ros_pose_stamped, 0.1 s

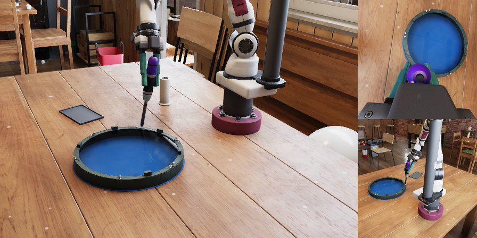R 307 -41 185, 14 40 -90, 98 4 17, 30. Camera 787 1018 585, -44 -80 -41, -88 47 3
pose: {position: {x: 0.3075, y: -0.0409, z: 0.1853}, orientation: {x: -0.663, y: -0.716, z: -0.202, w: 0.086}}
gripper: {position: 0.0301}

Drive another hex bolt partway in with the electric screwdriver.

pose: {position: {x: 0.3067, y: -0.0400, z: 0.1822}, orientation: {x: -0.663, y: -0.716, z: -0.202, w: 0.087}}
gripper: {position: 0.0000}
